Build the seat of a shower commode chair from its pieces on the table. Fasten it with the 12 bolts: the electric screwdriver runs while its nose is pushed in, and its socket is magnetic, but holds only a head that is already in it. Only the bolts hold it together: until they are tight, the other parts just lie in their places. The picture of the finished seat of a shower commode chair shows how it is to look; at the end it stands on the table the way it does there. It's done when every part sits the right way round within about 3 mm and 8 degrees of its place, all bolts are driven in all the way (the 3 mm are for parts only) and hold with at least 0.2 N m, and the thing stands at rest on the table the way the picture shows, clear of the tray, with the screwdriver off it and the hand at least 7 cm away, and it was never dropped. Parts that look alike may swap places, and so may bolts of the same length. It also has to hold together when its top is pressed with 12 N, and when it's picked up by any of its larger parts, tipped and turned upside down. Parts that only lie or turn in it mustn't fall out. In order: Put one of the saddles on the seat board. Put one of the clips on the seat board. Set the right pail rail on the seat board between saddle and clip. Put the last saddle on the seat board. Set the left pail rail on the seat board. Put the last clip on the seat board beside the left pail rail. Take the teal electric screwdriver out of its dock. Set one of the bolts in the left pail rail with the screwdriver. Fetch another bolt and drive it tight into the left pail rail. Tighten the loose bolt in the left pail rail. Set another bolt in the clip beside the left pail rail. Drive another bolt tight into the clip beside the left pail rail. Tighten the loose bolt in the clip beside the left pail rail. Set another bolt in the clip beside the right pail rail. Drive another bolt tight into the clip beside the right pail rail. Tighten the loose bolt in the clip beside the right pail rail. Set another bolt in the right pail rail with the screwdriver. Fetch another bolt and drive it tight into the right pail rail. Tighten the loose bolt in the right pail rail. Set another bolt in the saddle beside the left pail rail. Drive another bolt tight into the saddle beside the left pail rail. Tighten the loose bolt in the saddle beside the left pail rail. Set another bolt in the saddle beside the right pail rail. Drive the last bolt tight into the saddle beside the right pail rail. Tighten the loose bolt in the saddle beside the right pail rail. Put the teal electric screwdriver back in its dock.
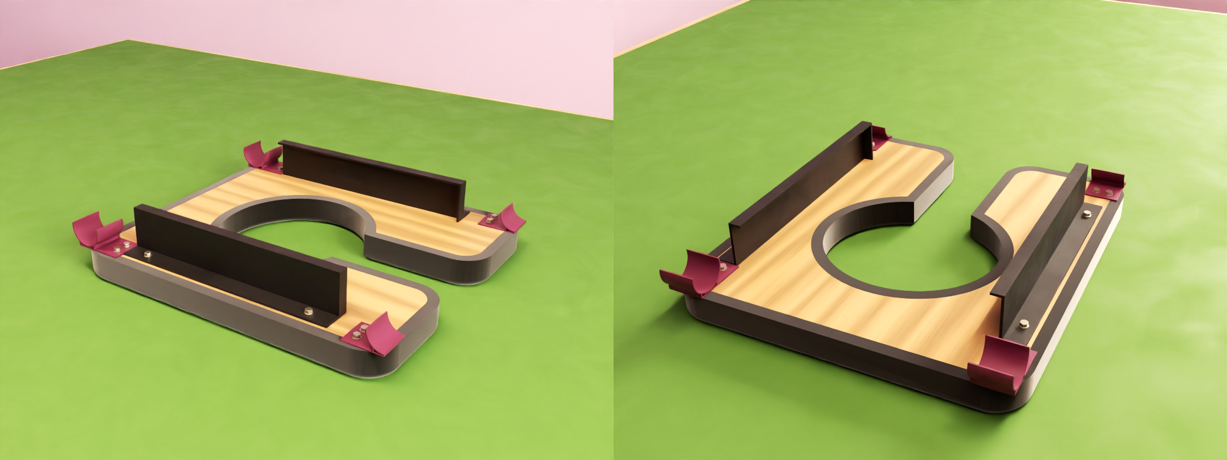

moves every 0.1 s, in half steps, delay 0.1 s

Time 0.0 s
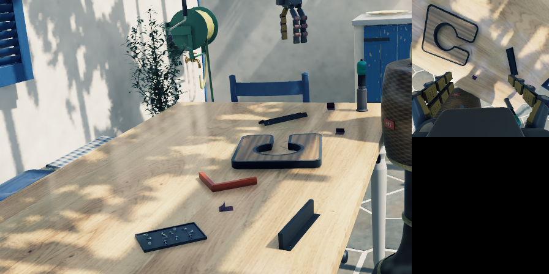C515 R566562773500600499477501597132e653436757

R503496500
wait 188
B500502494
B500505483
B501509469
B502513456
B502516445
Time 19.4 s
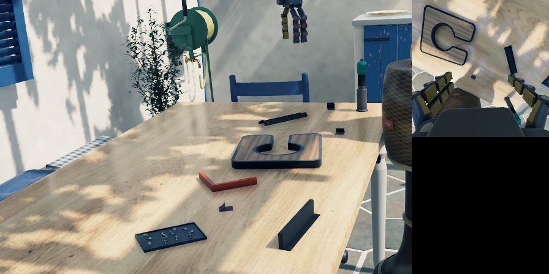C515 R568562777500600499482501598132e654436757

B502518436
B502520429
B503522424
B503522423
B503522424
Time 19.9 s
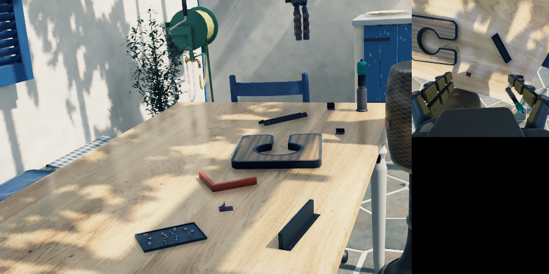C515 R578562795500600499506501600132e656436755

B502521427
B502519433
R503498500 B502517442
B502514452
B501510464
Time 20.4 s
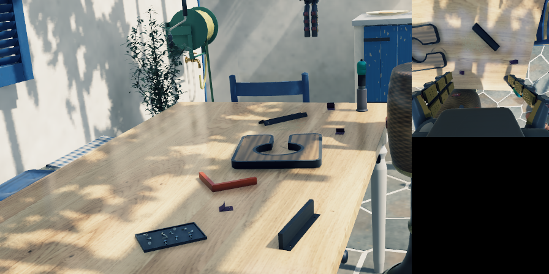C515 R594562813500600499532501595132e659436753

B500506478
hold
hold
hold
hold
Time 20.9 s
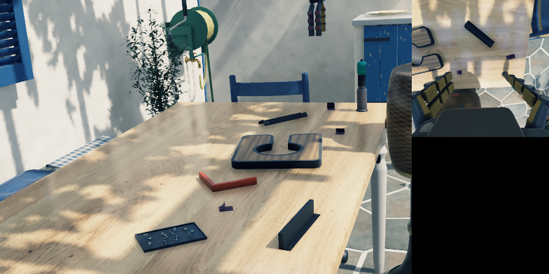C515 R597562816500600499537501593132e659436753

hold
hold
hold
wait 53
R501500499
R501508499e496512504
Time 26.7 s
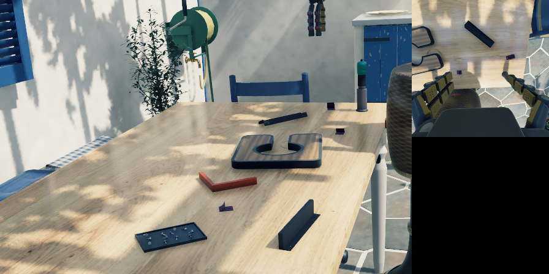C515 R597563816500600499537501593132e659436753

R501518499e497524503
R503528497e497534503
R501534499e497540503
R501542499e497548503
R501550499e497556503
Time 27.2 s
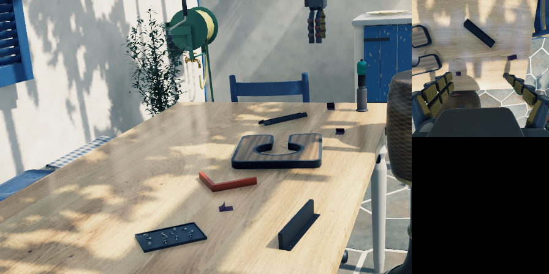C515 R597570816500600499537501593132e659442753

R503556500e497562503
R504564498e497568503
R501568499e497574503
R501570499e497576503
R501572499e499578501
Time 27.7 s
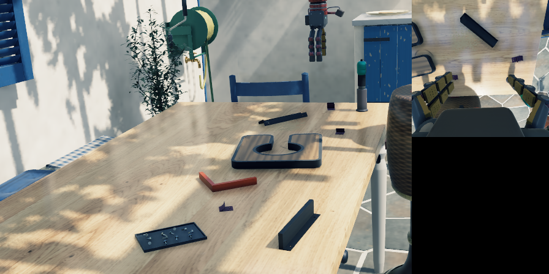C515 R597589816500600499537501593132e659463753

R503574497e499578501
R501572499e499578501
R501570499e499576501
R501568499e499572501
R501562499e499566501
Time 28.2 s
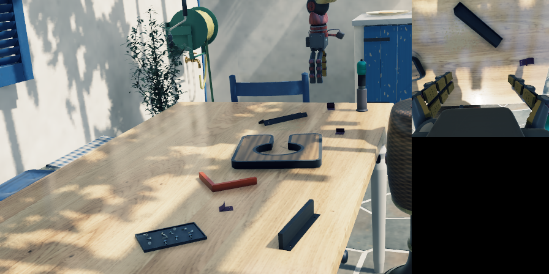C515 R597608816500600499537501593132e659479753

R501556499e499560501
R503548500e499554501
R503542500e497546503
R501534499e497538503
R501526499
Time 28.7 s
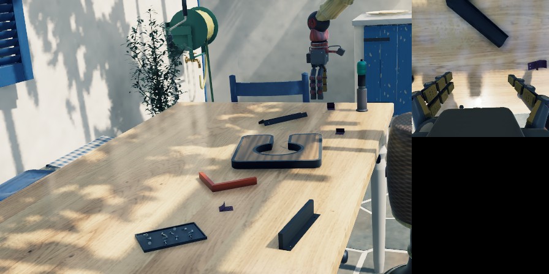C515 R597622816500600499537501593132e659494753

R501516499e497520503
hold
hold
hold
hold
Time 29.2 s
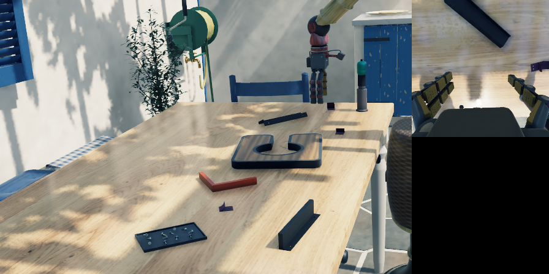C515 R597625816500600499537501593132e659499753

hold
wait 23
R503496497500502500460
R503492494500508500460
R504486487500516500460
R506480476500530500500
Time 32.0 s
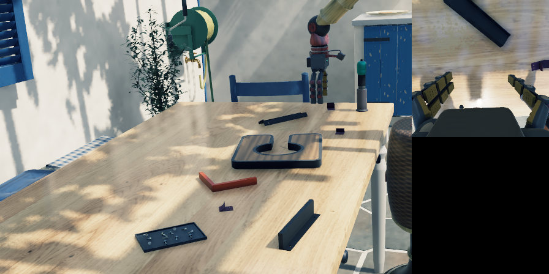C515 R597624815500600499541501591132e660498752

R509478461500542500500
R511478447500554500460
R513482436500560500460
R516488430500564500460
R517494429500564500460
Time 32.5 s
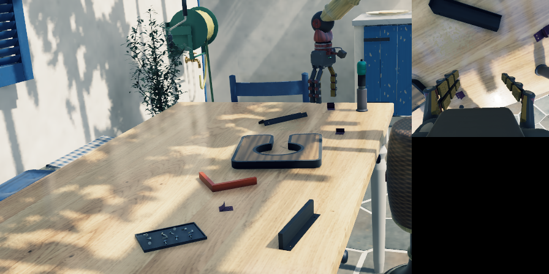C515 R600620804500600500573500568103e666495744

R516498427497564500460
R514500426497566500460
R514506426499566501467
R514510429499564501500
R516518436497562500500
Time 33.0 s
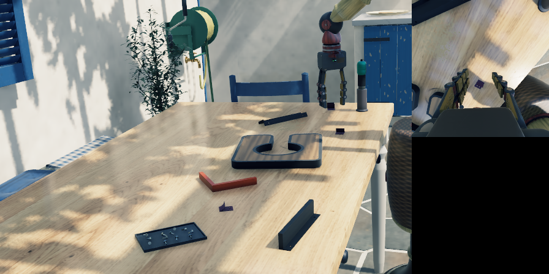C515 R603620785500600501599500514057e675494734

R512526446497558500500e514510491
R510534460497548500500
R509536470497536500500
R505530486499522501500
R504528496500510500500
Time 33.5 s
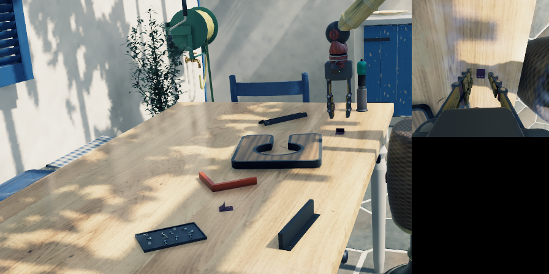C515 R606629771500600501594500465042e678496732

R503520500500504500500
R501510501
R501502501
hold
hold
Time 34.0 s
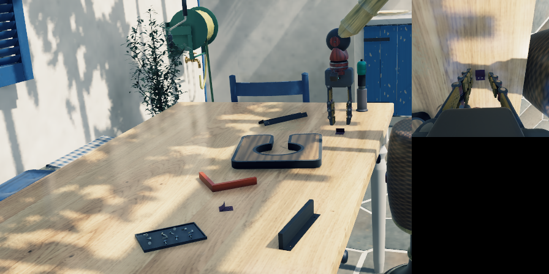C515 R607633771500600501593500463042e676496733

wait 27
R503500500
hold
R500504500
R500506500
R500510500
R503512500
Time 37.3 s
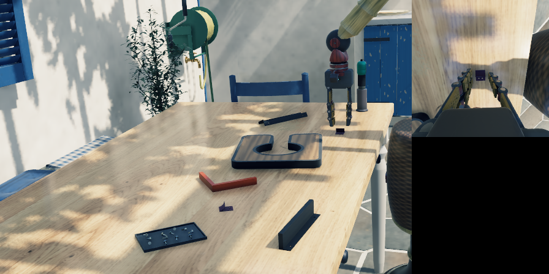C515 R606635771500600501593500463042e675497734

R503516500
R503520500
R503516500
R501512499
hold
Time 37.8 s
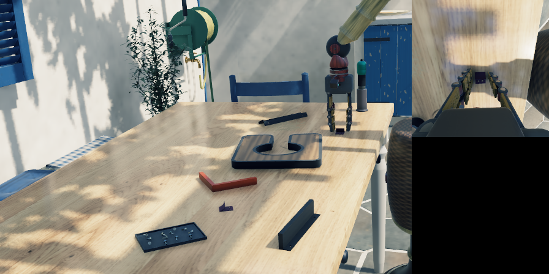C515 R606639771501600501593500463042e672498735

hold
R501498501500500503460
R503498500500500503460
R503498500500500500460
hold
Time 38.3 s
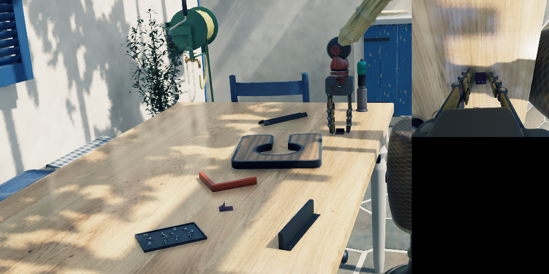C515 R606640771499600501593501463042e672498735

hold
R501498501500500500466
hold
hold
R503496500
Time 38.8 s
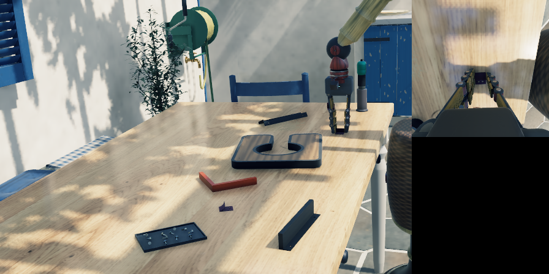C515 R606640771500600501593500463029e672498735

hold
R504494501
R504482501
R503468503
R501464501
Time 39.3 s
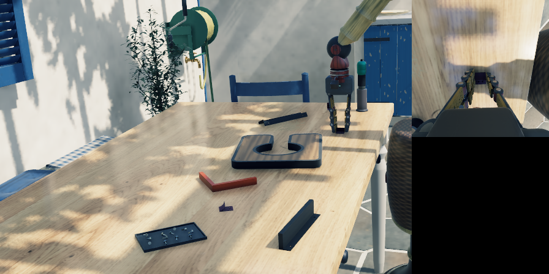C515 R607639771500600501593500463028e673498735

R503468500
R501480499
hold
R501498501
hold
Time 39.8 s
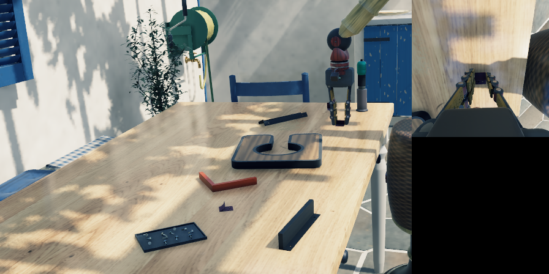C515 R607633771500600501593500463028e676496733

hold
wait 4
R501496499
R496488493500498500500
R485480486500496500500
R472468474499494501500
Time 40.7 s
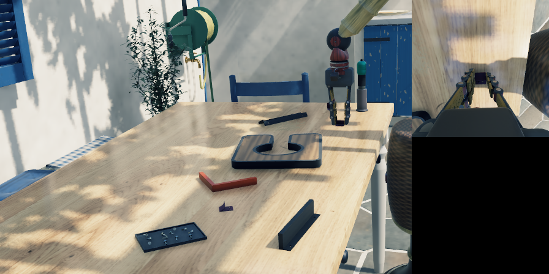C515 R606633770500600501593500463028e677496733

R458462460497490500500
R441460445497486500500
R433468434497486500500
R431484436497486500500
R437502441497486500500
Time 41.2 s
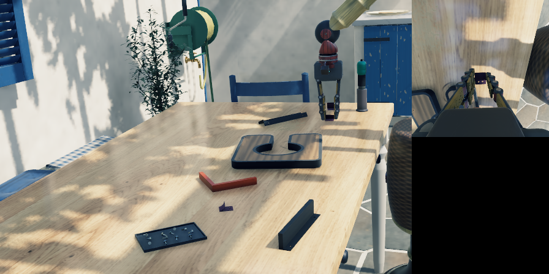C515 R593624759500600501596500472028e674494733

R452518455497490500500
R468526470497492503500
R485528486
R497524497
R501516501
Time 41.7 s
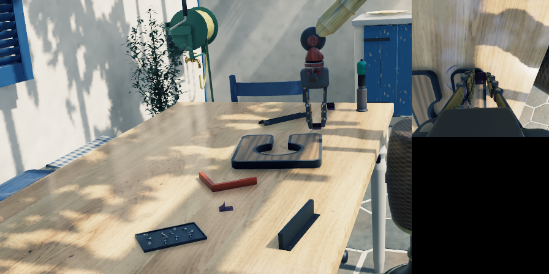C515 R581630748501600500598499481028e662496734

R503508503
R501502501
hold
hold
hold
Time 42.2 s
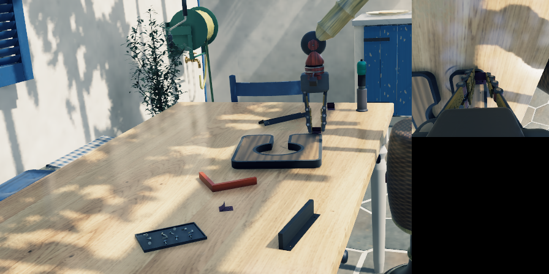C515 R581632748500600500598500481028e661497734

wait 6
R501500501
R501502501
R501504501
R501504501
R501504501
R501502501
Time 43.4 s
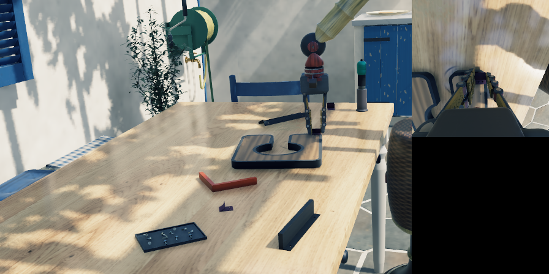C515 R581633748500600500598500481028e660497735

R503502500500502500500
Re499508499
hold
R501498501
hold
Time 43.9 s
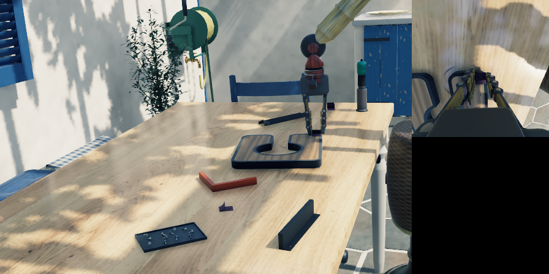C515 R581634748500600500598500480028e660498734

hold
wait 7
R503498503500498500500
hold
hold
hold
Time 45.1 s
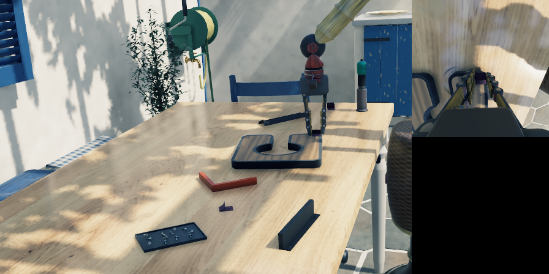C515 R581634749500600500598499481028e660498735

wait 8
R503498500500500500514
R503498500500500500510
hold
hold
hold
hold
R501496501
hold
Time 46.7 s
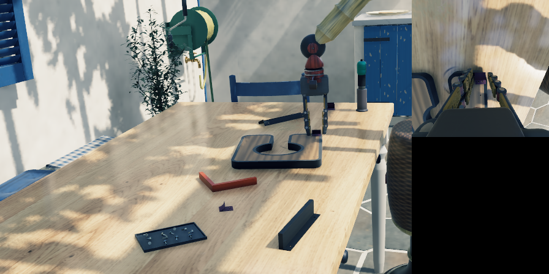C515 R581634749501600500598499481039e660498735

R503494503
R503488503
R501476501
R500462500
R500456500
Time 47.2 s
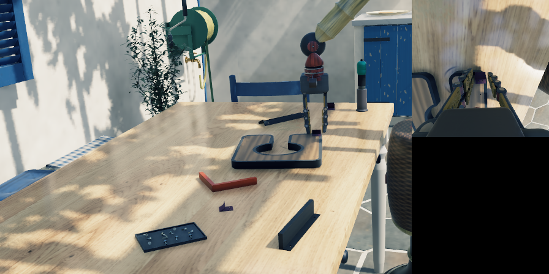C515 R581631749500600500598500481039e662497734

R501458501
R501468501
hold
hold
hold
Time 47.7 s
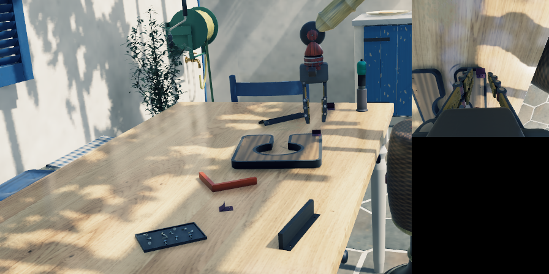C515 R581624749500600500598500481039e665495734

hold
R504496501
hold
hold
hold
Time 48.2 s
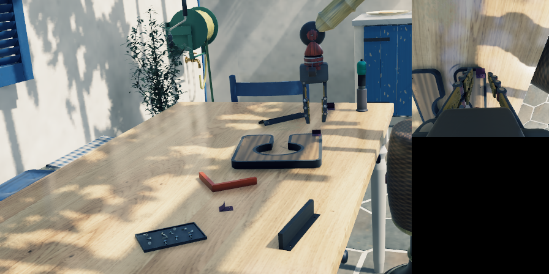C515 R581624749501600500598499481039e665495734

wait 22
R501496501501500501504
R503492506
R506486514
R512478531
R519472550
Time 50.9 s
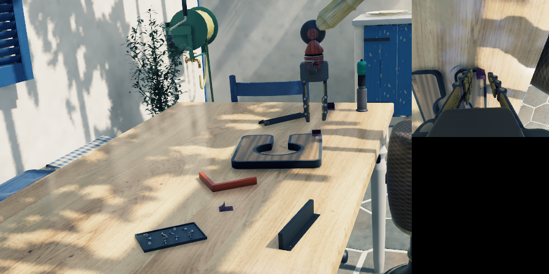C515 R582622751500600500598500481043e666495734

R525470570500498500500
R529474587
R530478597
R529482601
R531486605501498499500
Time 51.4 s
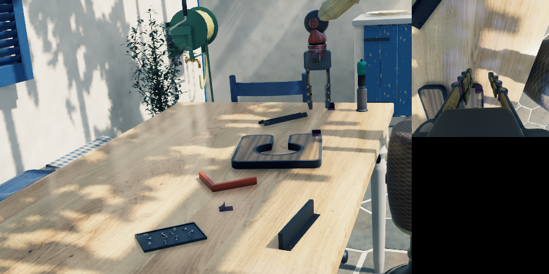C515 R589616774499600499598500482043e670493736

R532488606
R533492605503498500500
R530496602
R532498601
R532498604
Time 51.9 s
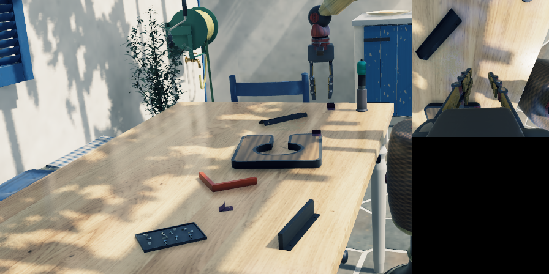C515 R596614799499600499599501483043e667493741

R535500604e479514543
R533502602503498500500
R535504601
R536504602504498498500
R536508602
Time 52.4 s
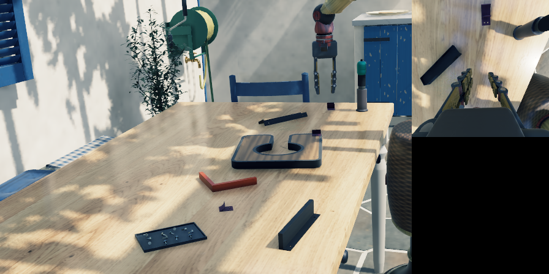C515 R605615826499600499599501484043e663496752

R535510598
R533512596503498500500
R532514598
R529520595
R526528590501498499500
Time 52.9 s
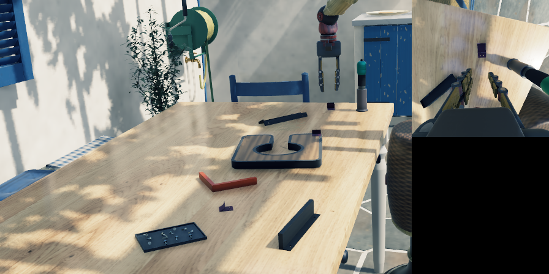C515 R613619852499600499599501485043e659501769

R520536573
R515540552
R509538528
R505532513
R501524501
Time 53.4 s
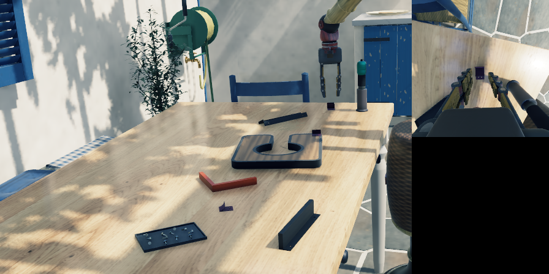C515 R617629867500600499599500486043e656508783

R501514499503500500500
R501506499
hold
hold
R500496497
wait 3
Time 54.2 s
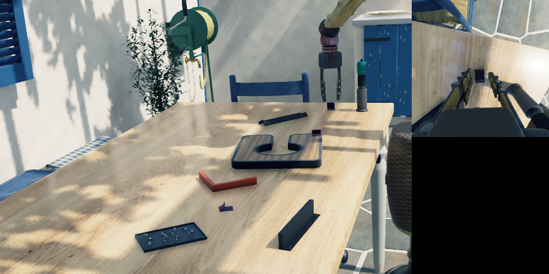C515 R617633867500600500599500486043e655510785

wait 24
R500500497
R498502496
R498506496
R497510497
R497514497
R498516496
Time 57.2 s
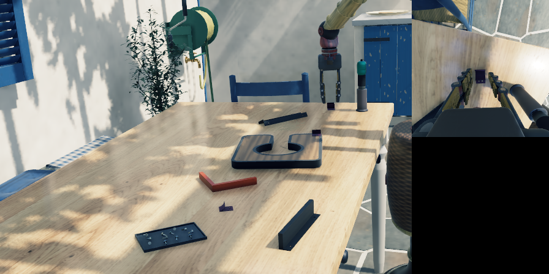C515 R617635867500600500599500486043e655511785

R501516496
R501516496
R501512499
R501508499
hold
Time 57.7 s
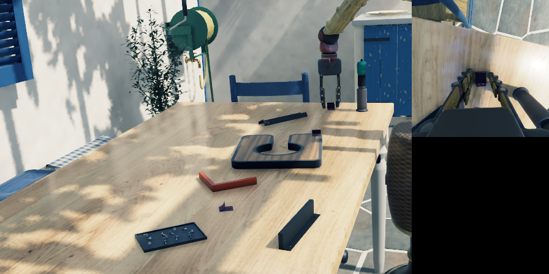C515 R617640867500600500599500486043e654513787

hold
R500496497500502500460
R500496497500502500460
R501496499500500500460
hold
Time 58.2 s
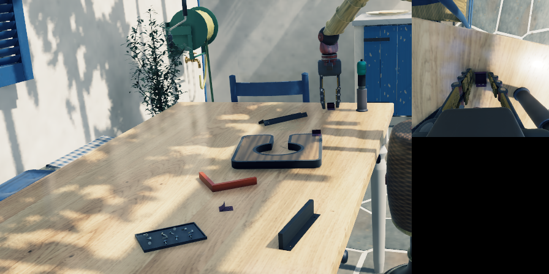C515 R617640867500600500599500485043e654513787

hold
R500496497501500501463
hold
R501496499500500500500
R501496499
